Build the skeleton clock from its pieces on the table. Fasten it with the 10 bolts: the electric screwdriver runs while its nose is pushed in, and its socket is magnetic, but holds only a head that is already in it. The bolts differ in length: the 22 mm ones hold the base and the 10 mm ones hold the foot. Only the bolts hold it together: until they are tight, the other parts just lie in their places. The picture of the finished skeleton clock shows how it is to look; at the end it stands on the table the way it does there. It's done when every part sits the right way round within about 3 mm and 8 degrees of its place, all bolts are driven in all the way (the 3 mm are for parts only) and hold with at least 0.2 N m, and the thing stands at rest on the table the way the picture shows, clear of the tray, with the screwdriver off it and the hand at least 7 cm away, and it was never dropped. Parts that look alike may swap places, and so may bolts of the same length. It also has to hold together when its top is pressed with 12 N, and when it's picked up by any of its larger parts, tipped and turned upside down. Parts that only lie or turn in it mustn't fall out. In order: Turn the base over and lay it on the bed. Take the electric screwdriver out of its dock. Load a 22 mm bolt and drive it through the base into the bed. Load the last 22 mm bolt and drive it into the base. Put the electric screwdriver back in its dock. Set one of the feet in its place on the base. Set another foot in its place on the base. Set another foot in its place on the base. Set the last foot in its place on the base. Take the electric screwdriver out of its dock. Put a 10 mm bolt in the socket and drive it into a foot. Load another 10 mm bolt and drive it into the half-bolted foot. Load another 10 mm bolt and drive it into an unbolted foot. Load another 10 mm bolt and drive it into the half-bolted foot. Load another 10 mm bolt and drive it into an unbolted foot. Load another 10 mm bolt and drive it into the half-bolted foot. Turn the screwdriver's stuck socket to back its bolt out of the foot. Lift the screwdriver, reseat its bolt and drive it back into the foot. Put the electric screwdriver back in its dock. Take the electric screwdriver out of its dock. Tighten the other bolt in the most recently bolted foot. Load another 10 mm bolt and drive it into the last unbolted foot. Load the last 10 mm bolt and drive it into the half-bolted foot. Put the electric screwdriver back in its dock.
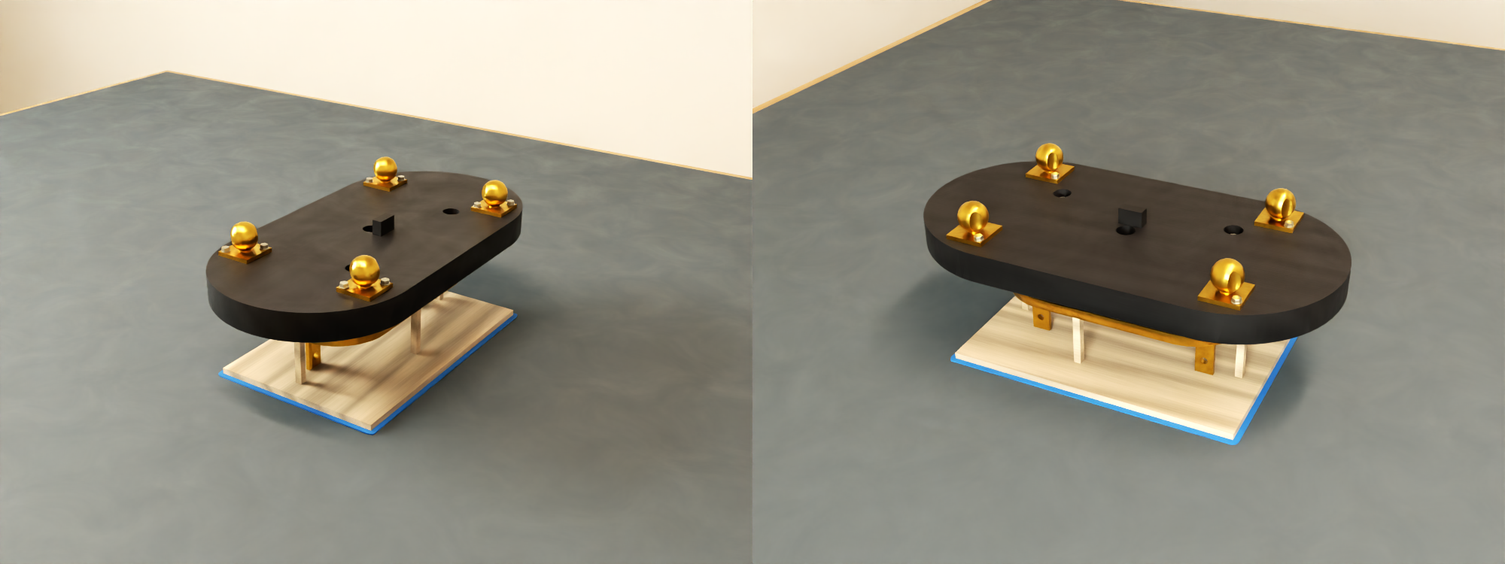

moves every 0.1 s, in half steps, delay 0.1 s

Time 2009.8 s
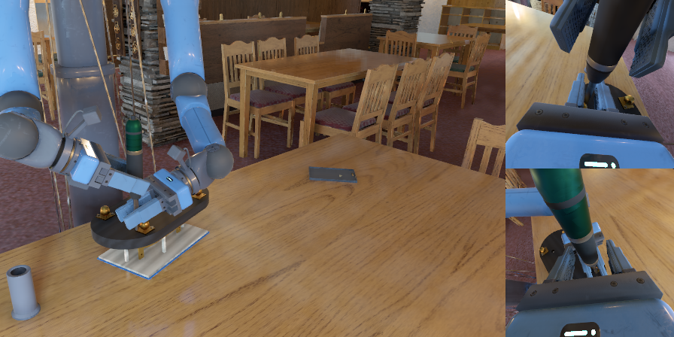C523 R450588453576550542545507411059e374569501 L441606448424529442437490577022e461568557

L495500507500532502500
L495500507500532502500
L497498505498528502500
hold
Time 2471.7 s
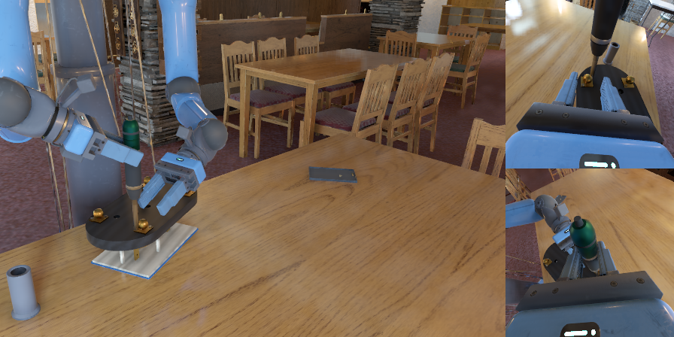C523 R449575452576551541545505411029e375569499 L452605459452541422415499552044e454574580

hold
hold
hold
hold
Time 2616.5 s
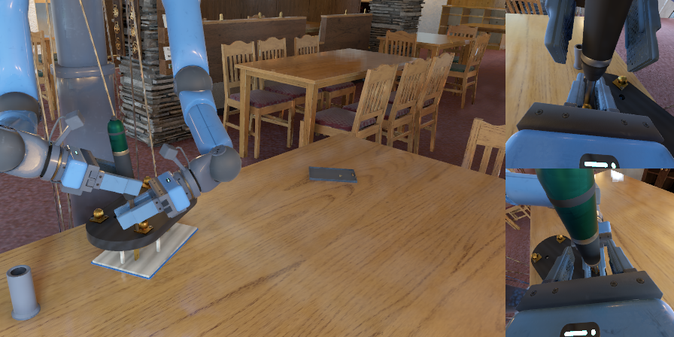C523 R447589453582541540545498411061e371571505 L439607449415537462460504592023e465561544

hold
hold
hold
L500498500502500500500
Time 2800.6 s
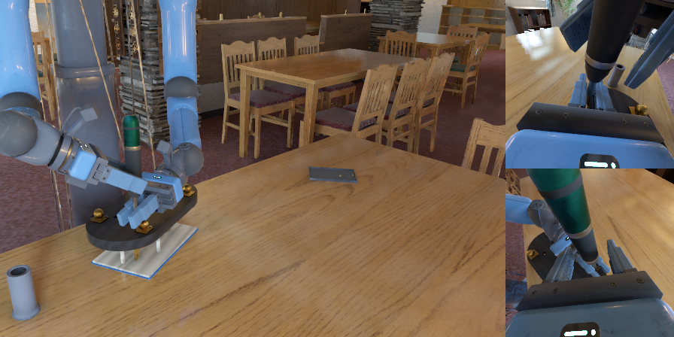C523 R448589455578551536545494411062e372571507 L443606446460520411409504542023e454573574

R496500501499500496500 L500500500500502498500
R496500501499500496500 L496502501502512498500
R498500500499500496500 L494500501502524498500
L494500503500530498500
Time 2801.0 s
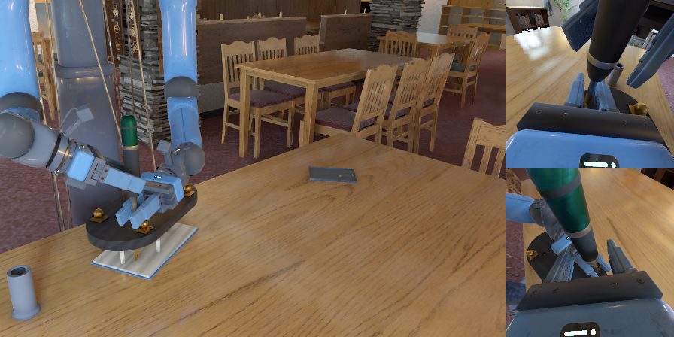C523 R448589455580549536545492411062e371572507 L443606446457521412411505545023e454573573

R500500500 L493502505499532496500
L493500507501534496500
L493498507501534496500
L493500505502532498500
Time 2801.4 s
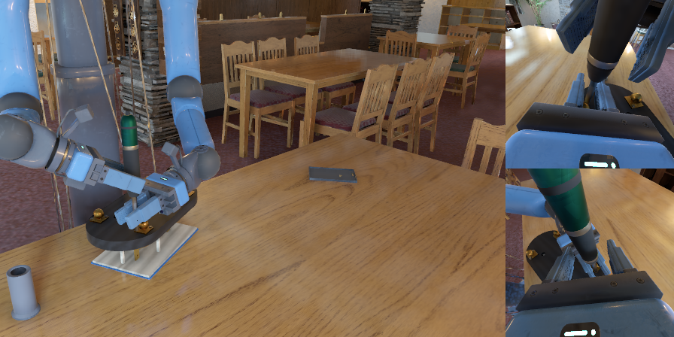C523 R448589455580548536545491411062e371572508 L441606447438522425424507565023e458570565

L493500505502532498500
L495500507499532496500
L495500507499532496500
L495502507501532496500
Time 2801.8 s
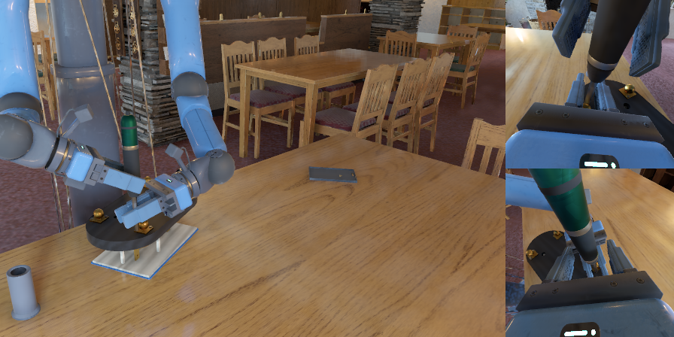C523 R448589455580548536545491411062e371572508 L440606448422524442442509581023e462566554

L497500509501530496500
L499500506500520498500
hold
hold
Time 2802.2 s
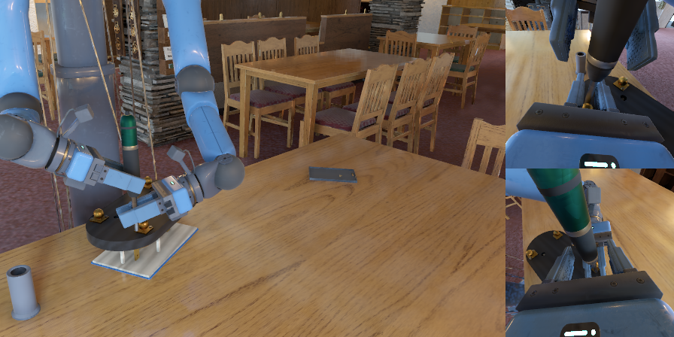C523 R448589455580548536545491411062e371572508 L439606450413526459460510591023e467560543

L498498502
hold
hold
hold
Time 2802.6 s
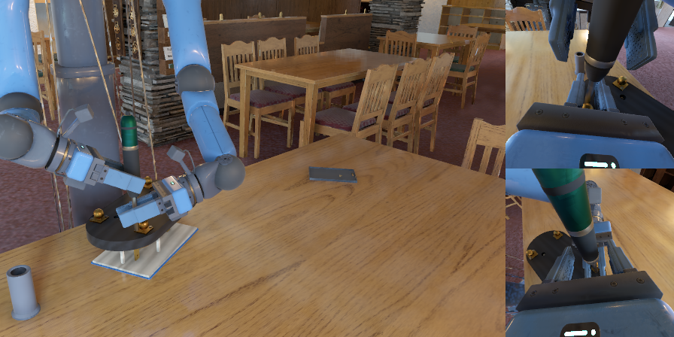C523 R448589455580548536545491411062e371572508 L439606450412526459461510591023e467560543

hold
hold
hold
hold
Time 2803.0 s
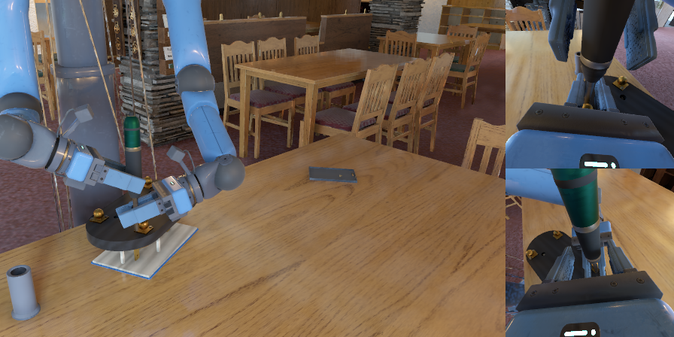C523 R448589455580548536545491411062e371572508 L439606450412526459461510591023e467560543

L500500500
hold
hold
hold
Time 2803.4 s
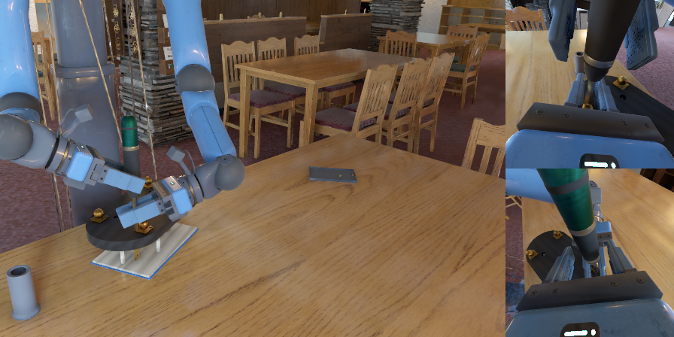C523 R448589455580548536545491411062e371572508 L439606450412526459461510591023e467560543

hold
hold
hold
hold
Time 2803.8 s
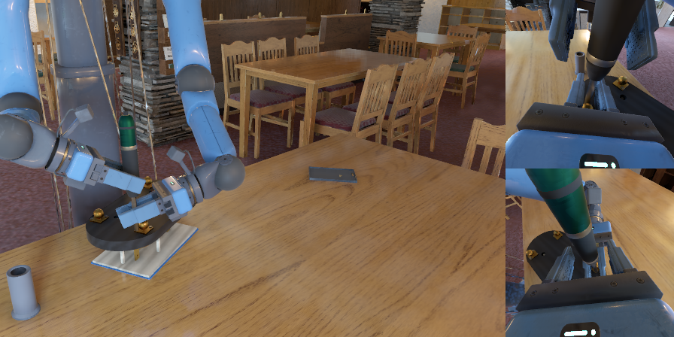C523 R448589455580548536545491411062e371572508 L439606450412526459461510591023e467560543

hold
hold
hold
hold
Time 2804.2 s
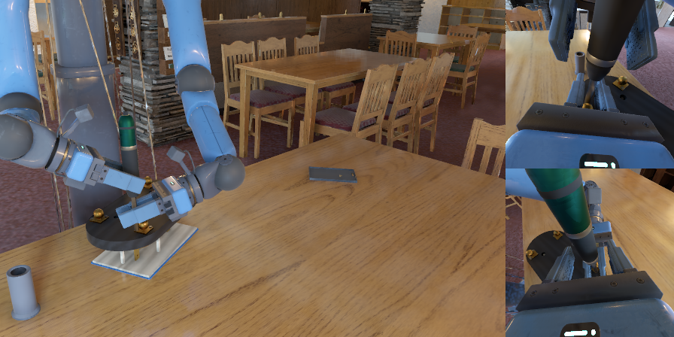C523 R448589455580548536545491411062e371572508 L439606450412526459461510591023e467560543

hold
hold
hold
hold
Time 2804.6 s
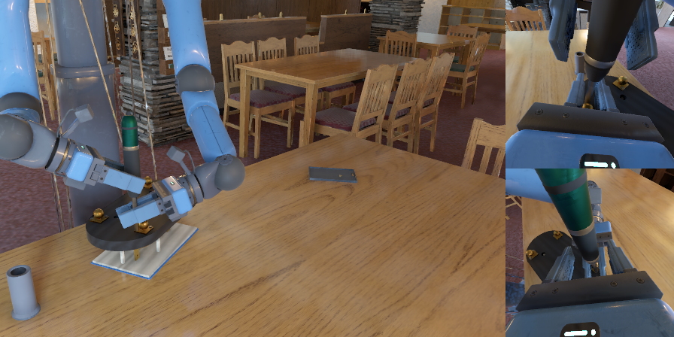C523 R448589455580548536545491411062e371572508 L439606450412526459461510591023e467560543

hold
hold
hold
hold
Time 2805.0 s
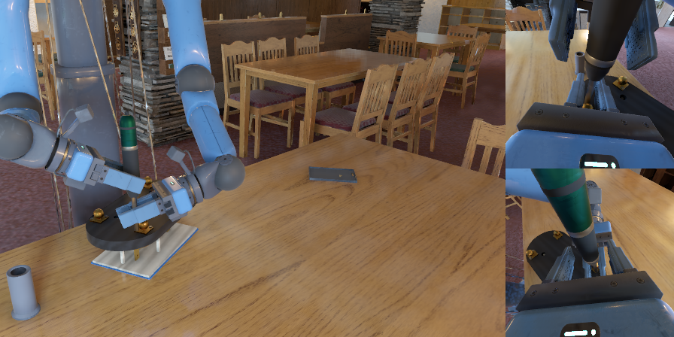C523 R448589455580548536545491411062e371572508 L439606450412526459461510591023e467560543

hold
hold
hold
hold
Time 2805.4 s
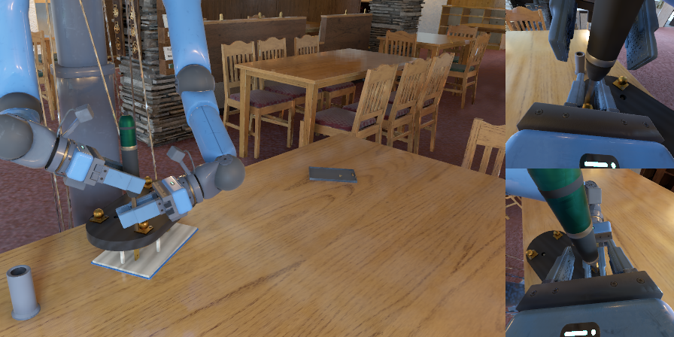C523 R448589455580548536545491411062e371572508 L439606450412526459461510591023e467560543

hold
hold
hold
hold
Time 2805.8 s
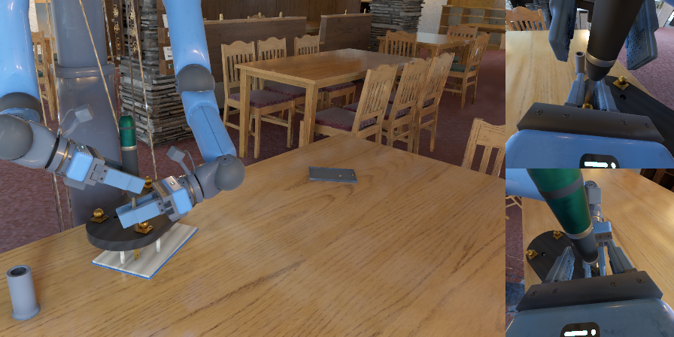C523 R448589455580548536545491411062e371572508 L439606450412526459461510591023e467560543

hold
hold
hold
hold
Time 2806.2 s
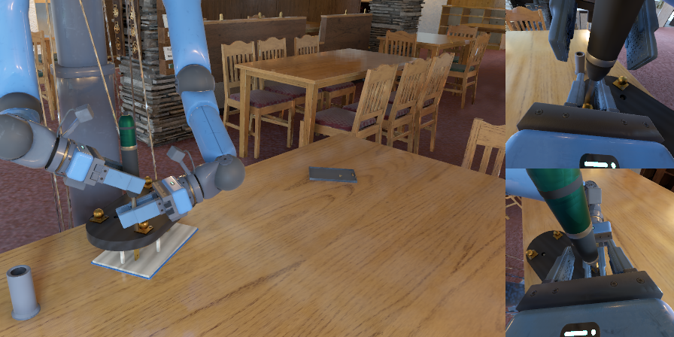C523 R448589455580548536545491411062e371572508 L439606450412526459461510591023e467560543

L500500500502500500500
L500500500502500500477
hold
hold
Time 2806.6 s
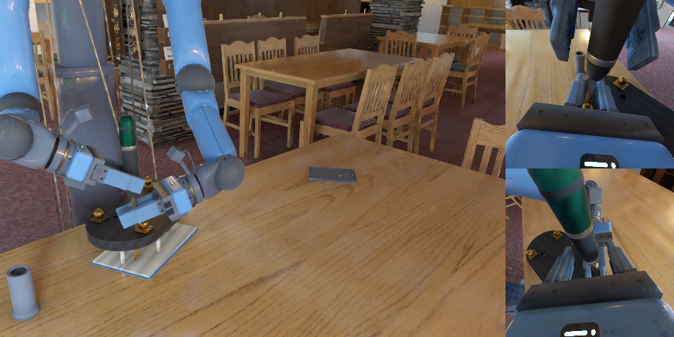C523 R448589455580548536545491411062e371572508 L439606450412526460461509591023e467560543

hold
hold
hold
hold
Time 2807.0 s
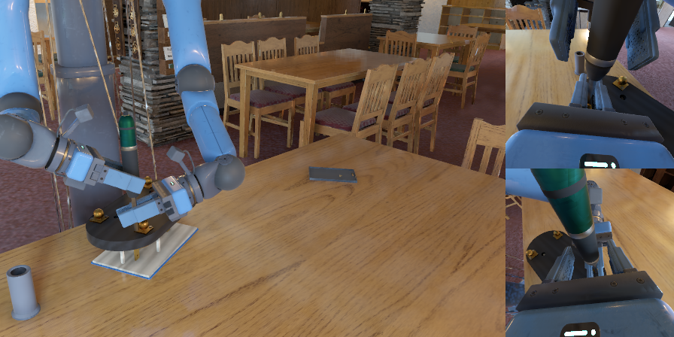C523 R448589455580548536545491411062e371572508 L439606450412526460461509591014e467560543

hold
L500500498500498498500
L501498496500490500500
L501498496500482500500
L503498493500478500500
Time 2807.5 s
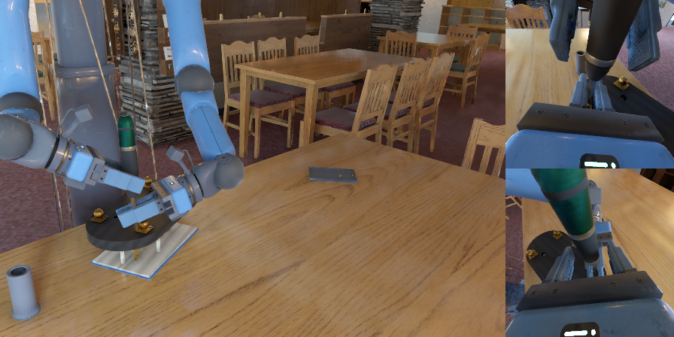C523 R448589455580548536545491411062e371572508 L439606449414527457458509590014e466561544

L503498495498478500500
L503498495498478500500
L501500496500478500500
L501500496500478500500
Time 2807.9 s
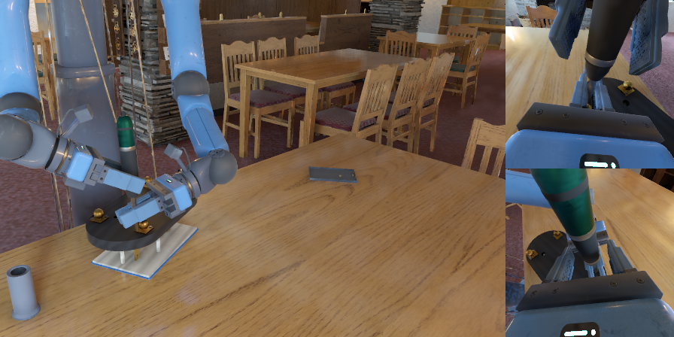C523 R448589455580548536545491411062e371572508 L440606448422527444444509582014e462566553

L504498497498480502500
L504498497498480502500
L504500497500480500500
L503500495502478500500
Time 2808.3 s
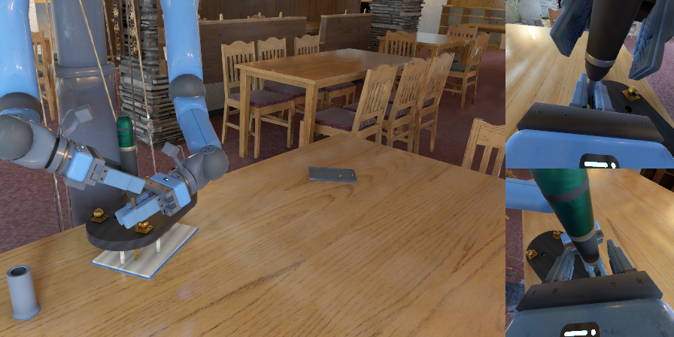C523 R448589455580548536545491411062e371572508 L441606447432526432431509572014e459569561

L503500495500478500500
L504500497498480500500
L506498497500480502500
L506500497500480502500
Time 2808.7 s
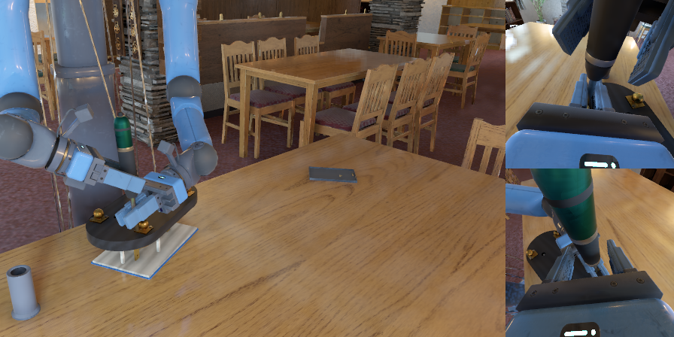C523 R448589455580548536545491411062e371572508 L442606446444526421420509560014e456571567

L506498497500478500500
L506498497500478500500
L506498499500482500500
L504498499498490500500
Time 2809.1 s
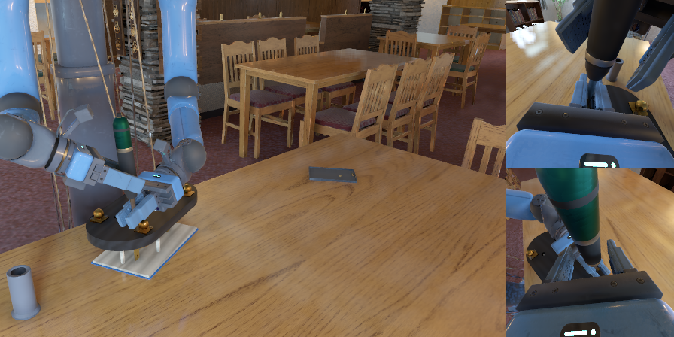C523 R448589455580548536545491411062e371572508 L443606446457526413412508546014e454573573

hold
hold
hold
hold
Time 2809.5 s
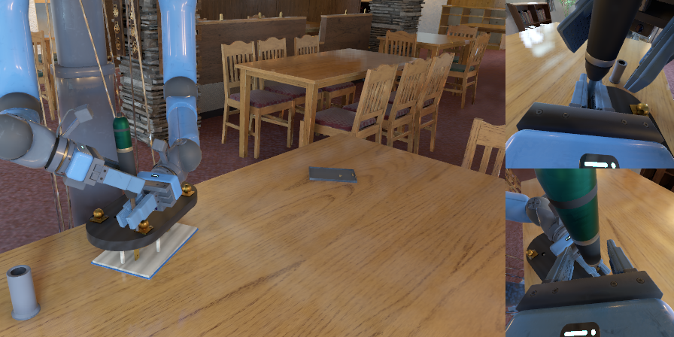C523 R448589455580548536545491411062e371572508 L443606445461526411410509542014e453573574

hold
hold
R500498500502500500500 L500498500500500500515
R500498498504500497500 L500498500500500500509
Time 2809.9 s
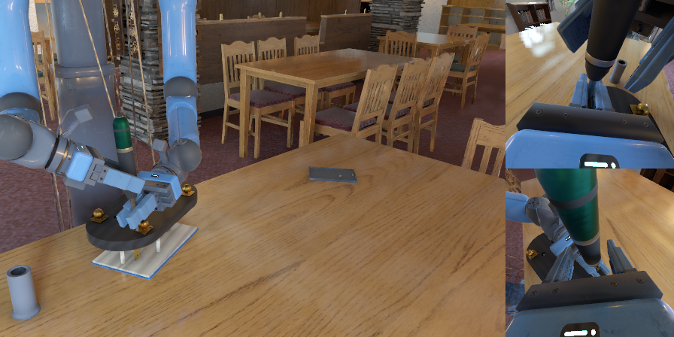C523 R448589455580548536545491411062e371572508 L443606445461526412410509542014e453573574

R497498496503500495500
R498498498503500495500
R498498498 L498502502502506500500
R496498499504498497500 L494502503504520499500
